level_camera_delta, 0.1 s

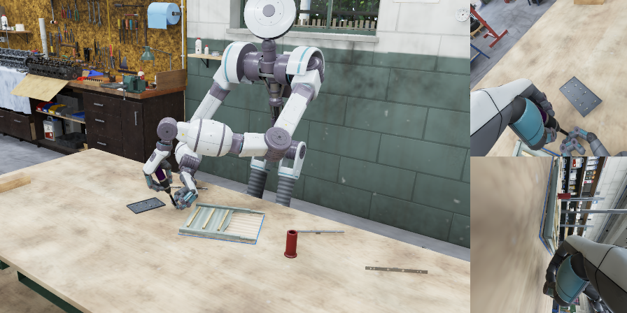R -239 827 1669, -58 55 -61, 68 -10 -73, 0, tips 25 51 133, 28 65 135, 9 54 84. L -283 699 1632, 33 90 27, 80 -42 43, 24, tips 20 -30 152, 32 -74 154, 9 -75 155. Base. Camera 1608, 1 33 94, 100 -3 0

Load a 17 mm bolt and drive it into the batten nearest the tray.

R501500500t499503498i501499499m500500499 L497490497496484494485t504464488i498517494m499519491 B500500500
